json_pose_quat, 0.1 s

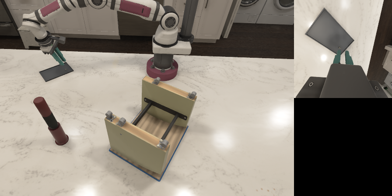R 23 -521 59, -29 11 -95, -94 17 31, 14. Camera 796 -96 610, -69 2 -72, -1 100 4
{"arm": {"position": [0.023, -0.521, 0.059], "rotation": [0.079, 0.629, -0.761, -0.136], "gripper": 0.014}}

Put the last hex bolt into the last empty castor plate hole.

{"arm": {"position": [0.023, -0.521, 0.057], "rotation": [0.078, 0.501, -0.855, -0.107]}}
